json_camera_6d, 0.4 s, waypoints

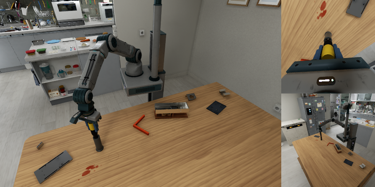R -260 193 800, 2 81 58, -94 -18 29, 34. Base. Camera 811, -2 -81 -59
{"arm": {"position": [-0.260, 0.193, 0.800], "rotation": [-0.339, 0.555, -0.760, -0.940, -0.180, 0.289], "gripper": 0.034}, "base": [0.000, 0.000, 0.000]}

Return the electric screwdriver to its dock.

{"arm": {"position": [-0.259, 0.196, 0.804], "rotation": [-0.337, 0.554, -0.761, -0.941, -0.179, 0.286], "gripper": 0.000}, "base": [0.000, 0.000, 0.000]}
